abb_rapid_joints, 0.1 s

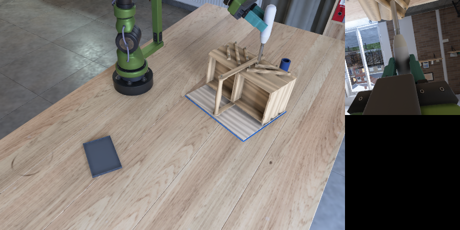R joints -31 -3 5 117 -90 38 -94, 444 177 1089, 90 -1 -43, 1 100 0, 33. Camera 708 -728 1533, -41 59 -69, 82 57 1
MoveAbsJ [-30.6,-2.9,5.2,117.4,-89.6,38.0,-93.6], vmax, fine, tool0;
g_MoveTo 33.3;

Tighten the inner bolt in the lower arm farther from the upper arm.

MoveAbsJ [-30.6,-2.9,5.2,117.3,-89.7,38.1,-93.6], vmax, fine, tool0;
g_MoveTo 0.0;
